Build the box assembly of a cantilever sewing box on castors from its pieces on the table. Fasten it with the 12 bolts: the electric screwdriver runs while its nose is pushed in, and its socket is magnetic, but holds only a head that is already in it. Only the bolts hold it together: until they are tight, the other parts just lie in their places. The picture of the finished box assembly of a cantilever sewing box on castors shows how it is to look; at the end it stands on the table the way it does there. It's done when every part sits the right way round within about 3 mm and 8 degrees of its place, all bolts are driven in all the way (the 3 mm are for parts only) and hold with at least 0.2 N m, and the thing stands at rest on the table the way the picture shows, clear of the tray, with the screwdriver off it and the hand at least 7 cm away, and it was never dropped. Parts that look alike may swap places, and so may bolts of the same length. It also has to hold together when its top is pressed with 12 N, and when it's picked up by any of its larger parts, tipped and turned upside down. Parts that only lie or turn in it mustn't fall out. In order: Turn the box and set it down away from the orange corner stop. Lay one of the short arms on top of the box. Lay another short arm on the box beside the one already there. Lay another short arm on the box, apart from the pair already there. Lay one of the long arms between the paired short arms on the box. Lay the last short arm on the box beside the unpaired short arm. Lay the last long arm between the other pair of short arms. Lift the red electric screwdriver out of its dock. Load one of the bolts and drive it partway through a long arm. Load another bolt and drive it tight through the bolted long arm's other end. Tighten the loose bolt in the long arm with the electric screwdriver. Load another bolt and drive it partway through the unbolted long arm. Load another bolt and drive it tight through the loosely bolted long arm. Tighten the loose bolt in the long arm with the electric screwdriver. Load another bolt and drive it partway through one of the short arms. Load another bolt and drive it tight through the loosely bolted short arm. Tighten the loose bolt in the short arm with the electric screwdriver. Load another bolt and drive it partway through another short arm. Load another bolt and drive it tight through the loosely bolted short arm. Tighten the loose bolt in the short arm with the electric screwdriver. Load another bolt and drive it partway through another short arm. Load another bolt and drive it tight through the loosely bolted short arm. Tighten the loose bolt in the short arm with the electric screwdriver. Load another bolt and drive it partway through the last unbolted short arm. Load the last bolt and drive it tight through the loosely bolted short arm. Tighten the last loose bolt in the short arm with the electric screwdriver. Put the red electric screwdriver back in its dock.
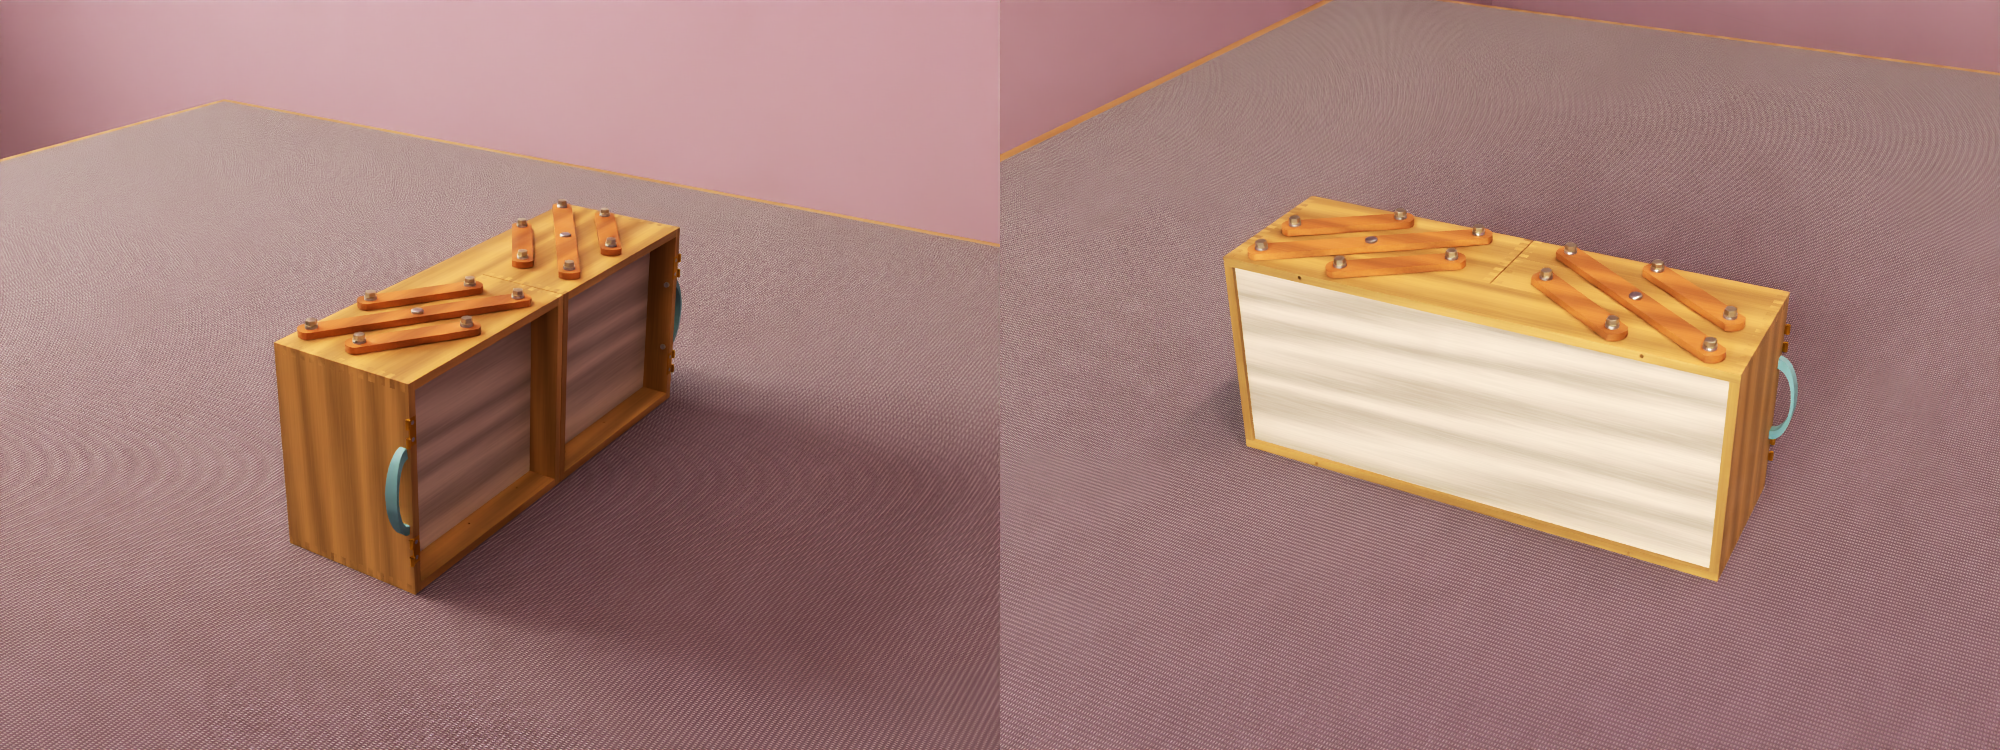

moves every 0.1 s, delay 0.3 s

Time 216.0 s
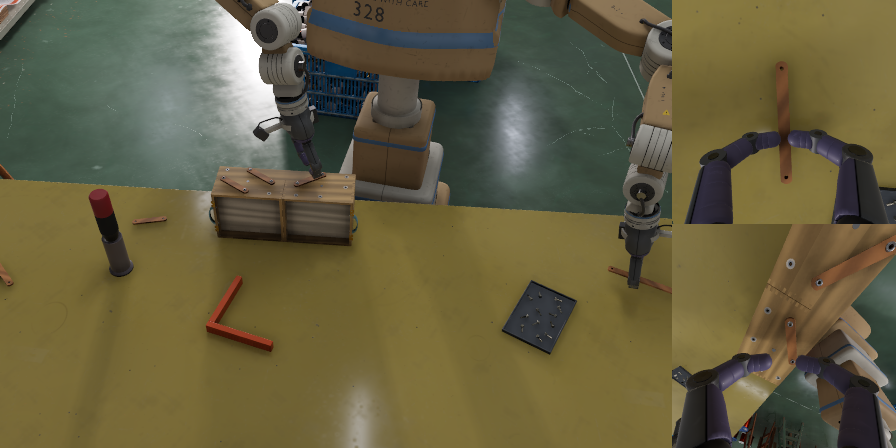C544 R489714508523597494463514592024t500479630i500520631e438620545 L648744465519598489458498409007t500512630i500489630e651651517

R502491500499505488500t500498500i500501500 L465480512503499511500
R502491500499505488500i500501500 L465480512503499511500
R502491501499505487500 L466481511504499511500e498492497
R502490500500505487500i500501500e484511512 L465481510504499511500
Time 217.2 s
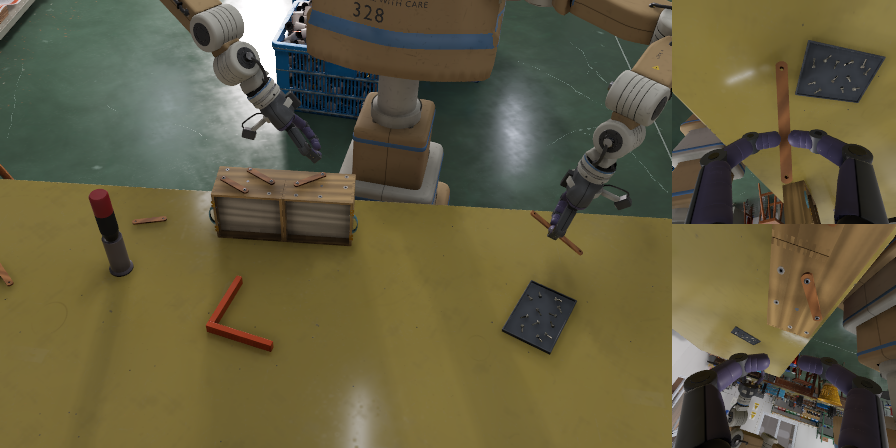C544 R494703506566573484495526596029t500477630i500522631e415632560 L604723477473596502465492407006t500512630i500489630e653643518

R504491501501503487500 L466482511504499512500e497499498
R503491500501503487500 L467483510504499511500
R503491500501503487500 L467482509504499511500
R502492500501503487500 L467482510504499511500
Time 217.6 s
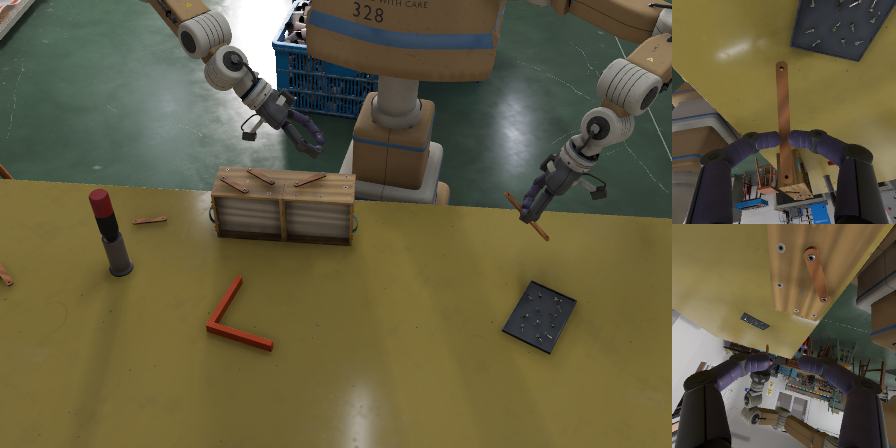C544 R495699506577561481505524597029t500477630i500522631e411637565 L589715481458590506468491406006t500512630i500489630e653643518

R503491500501503487500 L467481511504499511500
R503490500502503487500 L466482511504499511500
R504491500502502487500 L466482511505499511500
R504491499502502487500 L466482511505500511500
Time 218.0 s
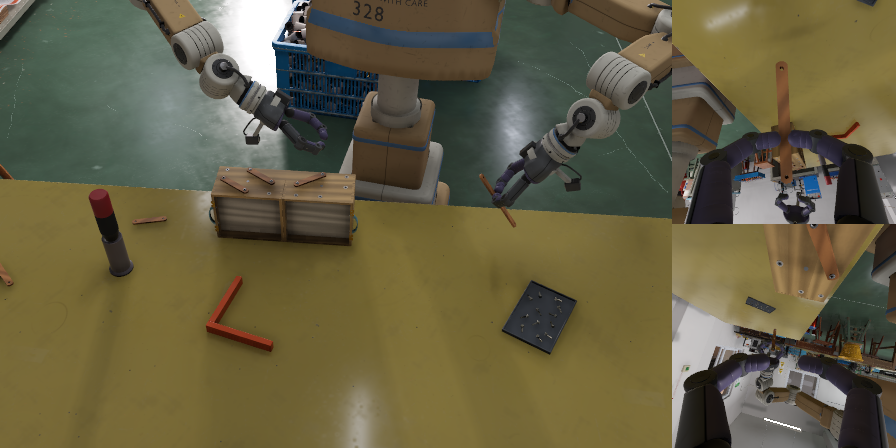C544 R497695505586547479513520597029t500477630i500522631e409643568 L575708484444583510471492405006t500512630i500489630e651644517

R503491499502502487500 L465482511504500511500
R503490499502502487500 L465481511504499511500
R503491500502501487500 L465481512504499511500
R504491500502501487500 L465482512505500512500
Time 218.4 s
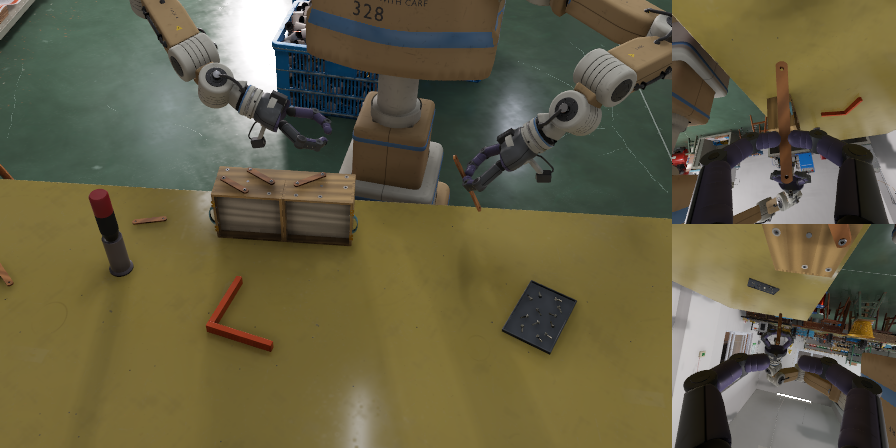C544 R499691504592531477519514597029t500477630i500522631e408649570 L560701488433572515472494404006t500512630i500489630e649646515

R504491499502501487500 L466484511505500511500
R505491499502501487500 L466483510505499511500
R507492499501501489500 L466483510504499511500
R510493499501501491500 L465483512504499511500
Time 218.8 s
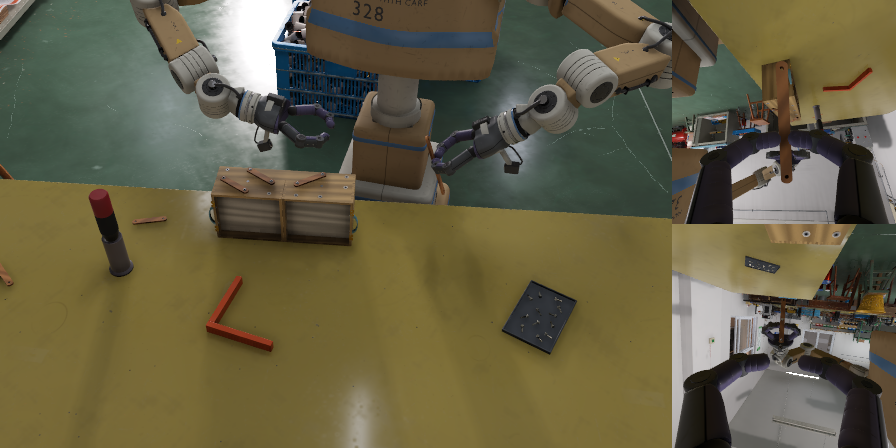C544 R500687504596515476523507597029t500477630i500522631e408655571 L545694492422560518474496404006t500512630i500489630e646649513

R514494497501500494500 L466482511504500511500
R517497496 L468482510504500511500
R519498496 L470483509504500510500
R517499497 L476486508504499508500
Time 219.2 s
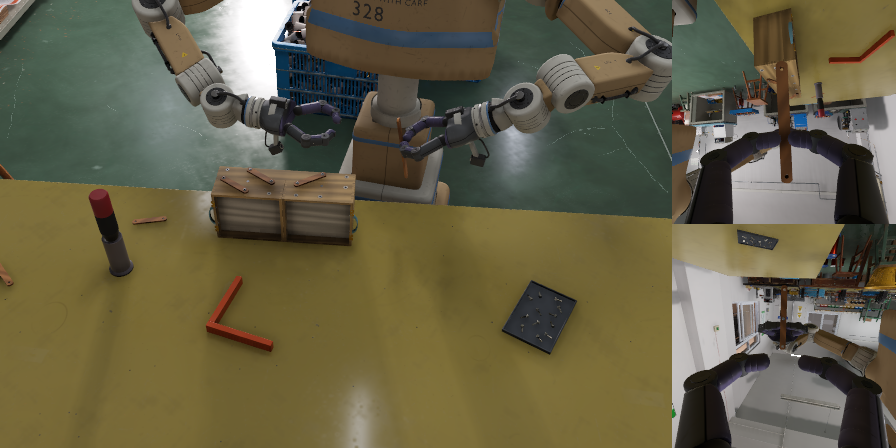C544 R503684503597502476524501597029t500477630i500522631e410661571 L530687496414547521476498403006t500512630i500489630e640654511

R513499498 L483490506503499506500
R509499499 L490494504502500504500
R505498499 L495497503
R502498500 L499498502500500501500
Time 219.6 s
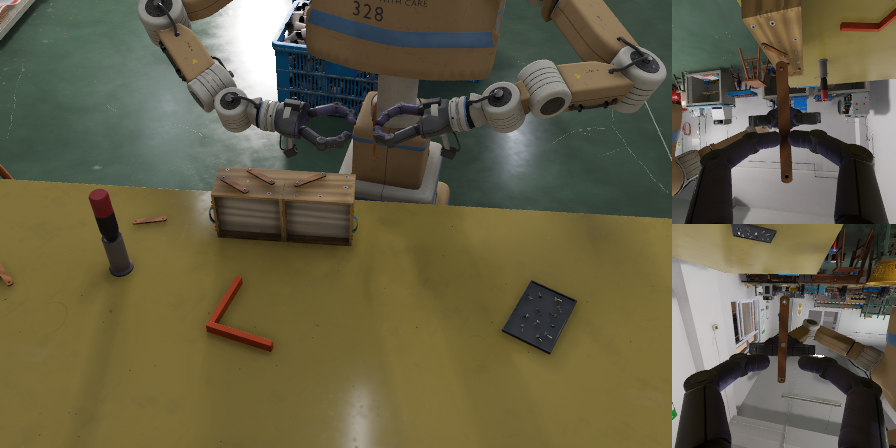C544 R510684501597500476524500597029t500477630i500522631e414663567 L518680499409534523476500403006t500512630i500489630e633659509

L500498501
hold
hold
hold
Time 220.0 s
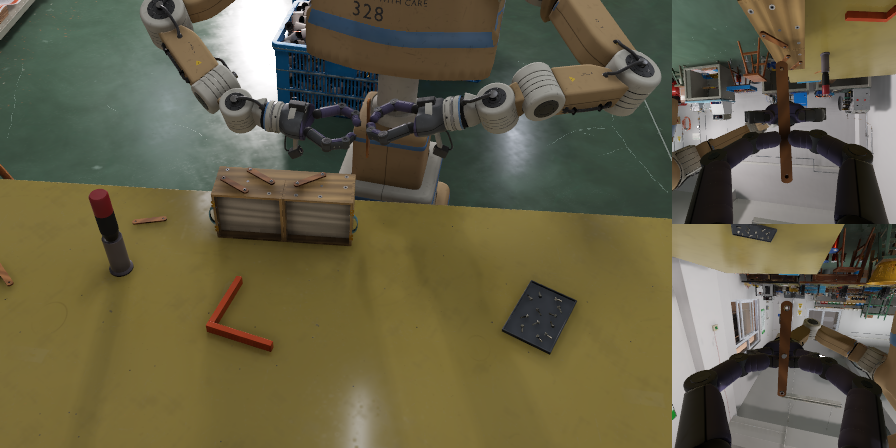C544 R512684500597500476524500597029t500477630i500522631e415664566 L516679499408531523476500403006t500512630i500489630e631661508

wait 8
Li500508495
hold
hold
Lt500495498
hold
hold
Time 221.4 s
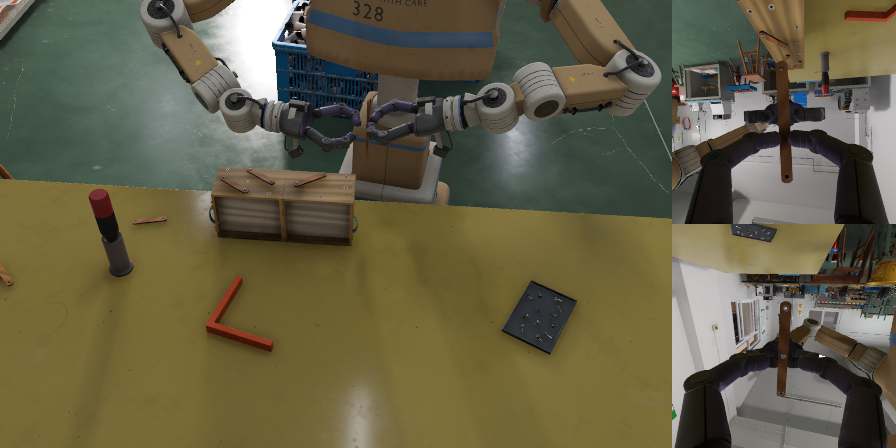C544 R512684500597500476524500597029t500477630i500522631e415664566 L516679499408531523476500403006t500512630i500489630e631661508

Li500507496
Lt500494496
hold
hold
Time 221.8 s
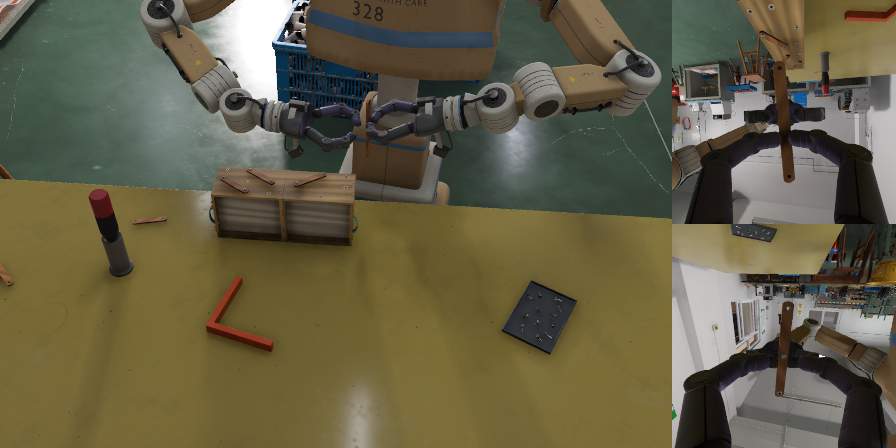C544 R512684500597500476524500597029t500477630i500522631e415664566 L516679499408531523476500403006t500513631i500490629e631661508

hold
Li500507497
hold
hold
hold
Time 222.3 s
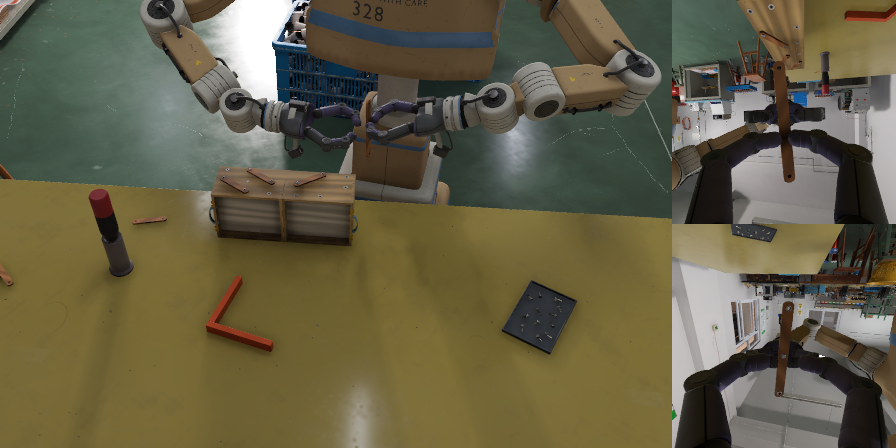C544 R512684500597500476524500597029t500477630i500522631e415664566 L516679499408531523476500403006t500513631i500490629e631661508

hold
hold
hold
hold
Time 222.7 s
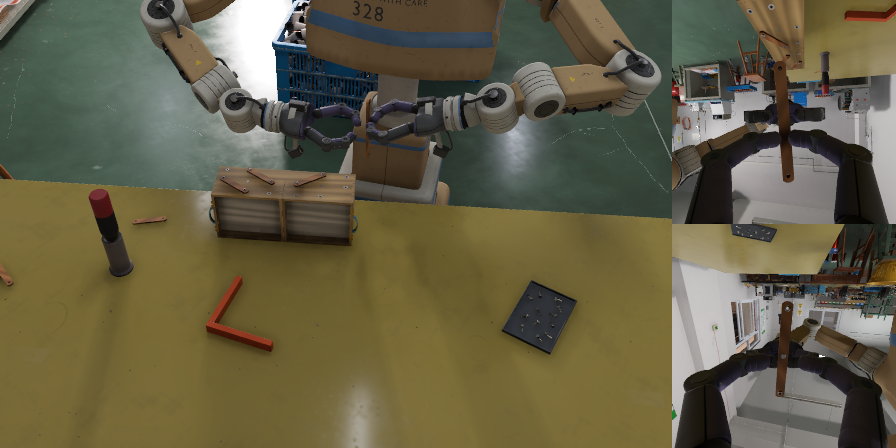C544 R512684500597500476524500597029t500477630i500522631e415664566 L516679499408531523476500403006t500513630i500489629e631661508

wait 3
Li500507497
hold
hold
Li500507496
hold
hold
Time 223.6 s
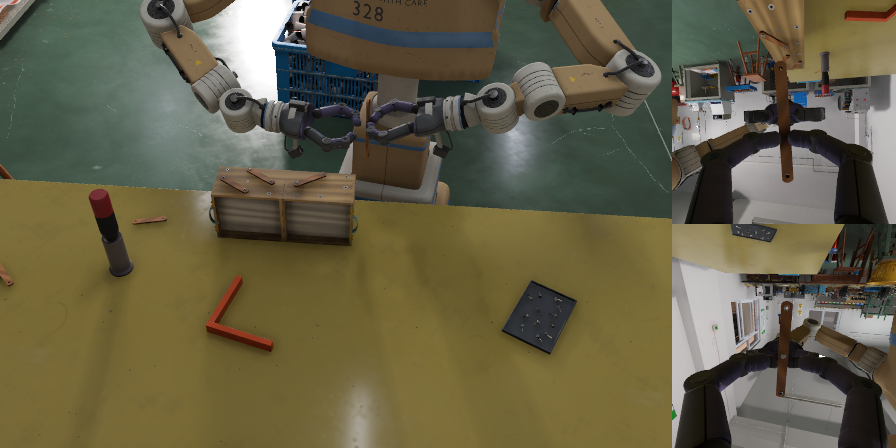C544 R512684500597500476524500597029t500477630i500522631e415664566 L516679499408531523476500403006t500512630i500489630e631661508

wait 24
R501499501500501500500
R502499501500501499500
R504500501501502498500t500501500i500499500e501502497
R506500501502503498500 Le500498498
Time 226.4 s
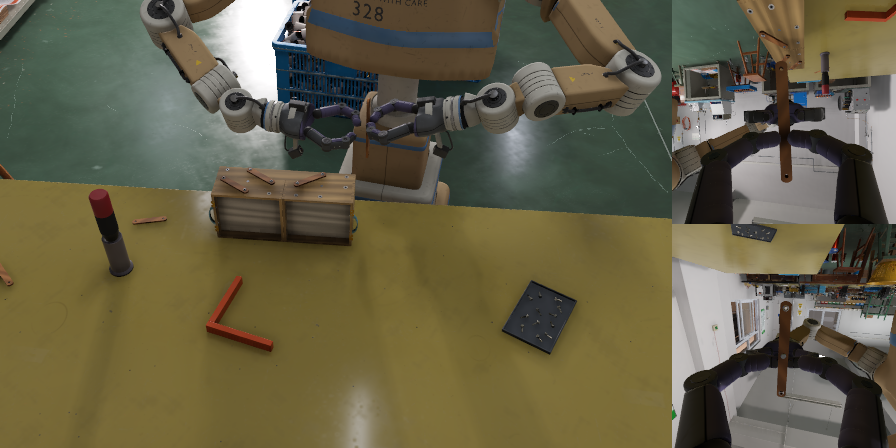C544 R512684500597500476524500597029t500477630i500522631e415664566 L516679499408531523476500403006t500512630i500489630e631661508

R507500500502503498500i500498499
R509499499t500503499i500495498
R510499498
R510498497t500503498i500495498
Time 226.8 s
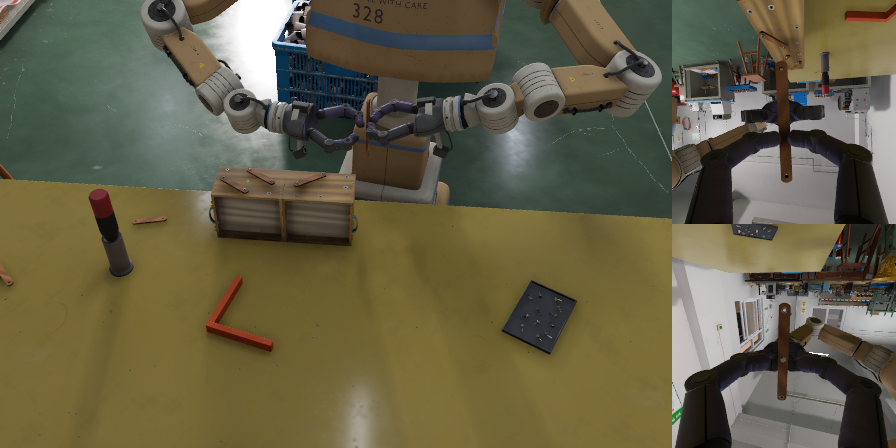C544 R514684500596499473527497596028t500478630i500522631e415665565 L516679499408531523476500403006t500512630i500489630e632661508

R509498498t500502499i500497499
R507498500t500502499i500497499
R503499501t500502500i500498500
R501499501t500500502i500502502
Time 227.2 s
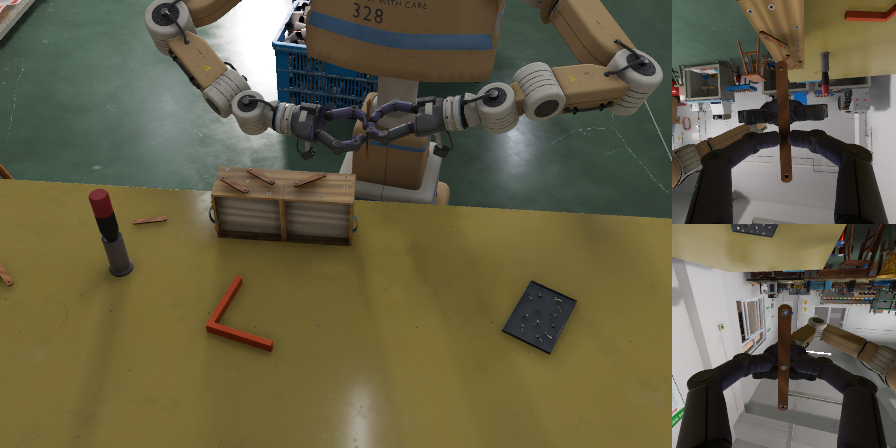C544 R518684499596498472528497596020t500481629i500517629e417666564 L516679499408531523476500403006t500512630i500489630e632660508

Rt500501502i500501502
Rt500500501i500499501
Rt500502499i500496499
Rt500503498i500495498
Ri500495498
Rt500503499
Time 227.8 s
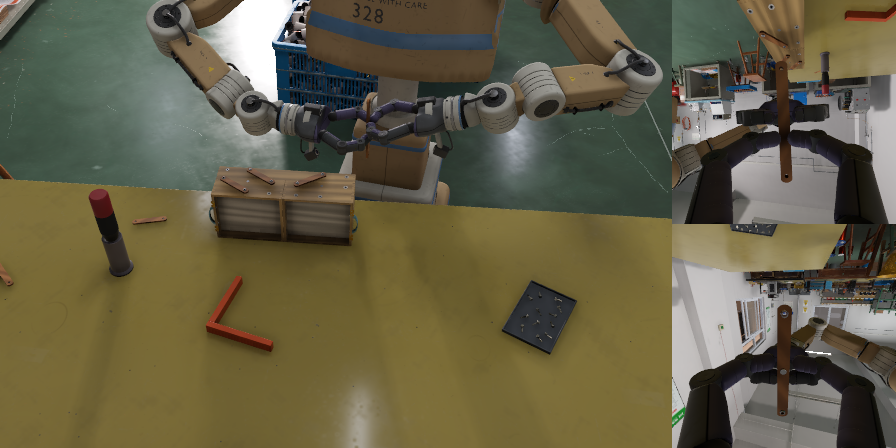C544 R519684498596498472528497596018t500482630i500516630e418666563 L516679499408531523476500403006t500512630i500489630e632660508

hold
Rt500502500i500497499 Li500508495
Rt500502500
hold
Rt500502499i500496499
